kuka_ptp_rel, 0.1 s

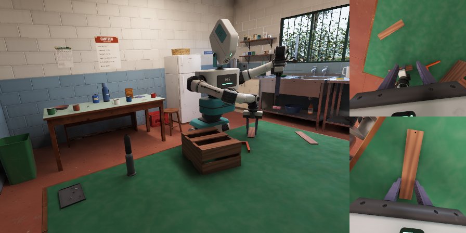R joints 79 -5 -103 95 -102 80 -22, 306 96 16, 0 -1 -100, 82 57 -1, 46. L joints 113 30 -88 89 110 -104 -88, 460 130 328, 0 0 -100, 50 -87 0, 62. Torso joints 333. Base. Camera 1207 -1101 555, -83 49 -26, 52 85 -5

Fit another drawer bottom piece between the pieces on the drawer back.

R: PTP_REL {A1 0.29, A2 0.05, A3 0.26, A4 0.23, A5 0.27, A6 0.23, A7 0.08}
R: GRIP(36.2)
